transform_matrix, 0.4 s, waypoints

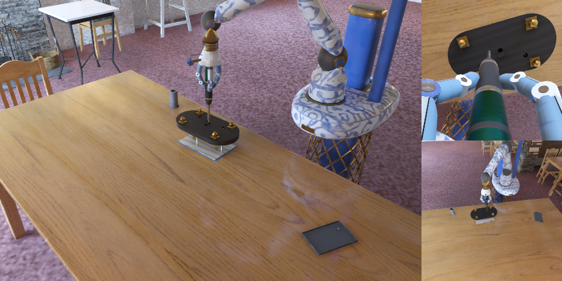R 425 -308 294, 2 -2 -100, -66 -76 0, 21, tips 0 -25 145, 15 8 146, -12 6 146. Base. Camera 1393 694 933, -59 -60 -54, -72 70 0
matrix: 0.755 -0.655 0.019 0.425 -0.655 -0.755 -0.019 -0.308 0.026 0.002 -1.000 0.294; gripper: 0.021; thumb: 0.000 -0.025 0.145; index: 0.015 0.008 0.146; middle: -0.012 0.006 0.146
base: 0.000 0.000 0.000

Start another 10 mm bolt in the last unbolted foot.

matrix: 0.754 -0.656 0.020 0.391 -0.656 -0.755 -0.024 -0.389 0.031 0.005 -1.000 0.288; gripper: 0.018; thumb: -0.002 0.007 0.126; index: -0.013 -0.014 0.121; middle: 0.018 -0.018 0.118
